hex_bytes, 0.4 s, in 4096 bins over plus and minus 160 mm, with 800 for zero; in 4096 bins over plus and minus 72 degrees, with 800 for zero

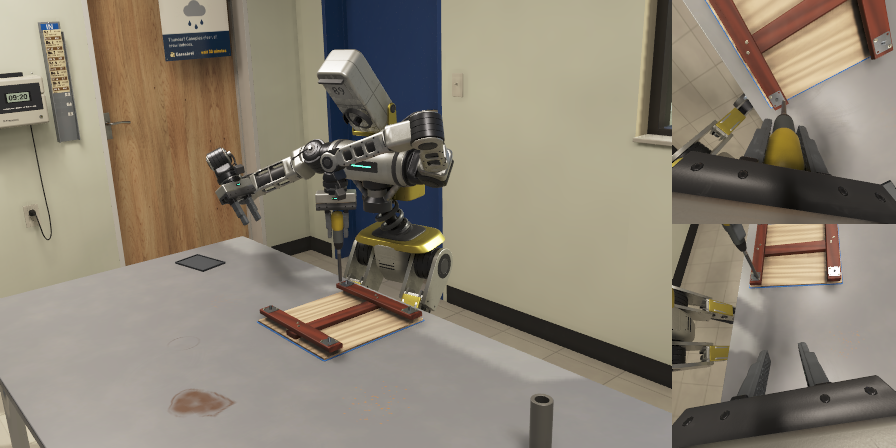R -284 566 2000, 45 82 -36, -63 0 -78, 40. L -24 583 1866, 0 100 -1, -100 0 6, 34. Base. Camera 1529, -1 29 96, 100 5 0

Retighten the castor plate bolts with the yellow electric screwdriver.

800800800800800800A3C801802848800800800FFE800800800
